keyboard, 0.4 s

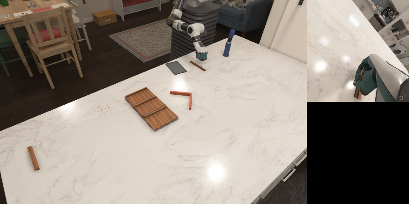R 329 810 1338, -9 99 -9, 58 -2 -81, 0, tips 18 38 106, 19 51 108, 7 43 71, -10 40 64, -21 39 58. Base. Camera 832, -1 67 74, 100 1 0

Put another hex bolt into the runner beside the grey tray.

> d6 f16 w12 i2 l5
